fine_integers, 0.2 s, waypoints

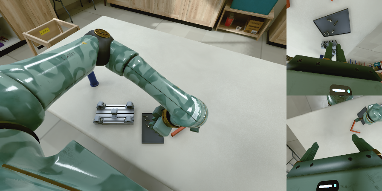R 369 -183 467, 1 0 -100, 0 100 0, 110. L 369 127 117, 9 46 -88, -100 4 -9, 13. Base. Camera 132 37 605, 53 31 -79, 50 -87 0
36909,-18273,46740,-48,31334,46,11000,36882,12732,11739,-18942,19333,3826,1319,0,0,0

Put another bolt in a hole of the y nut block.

36886,-18285,46744,-44,31336,44,11000,38097,14537,12153,-16859,20210,4378,1319,0,-3,0
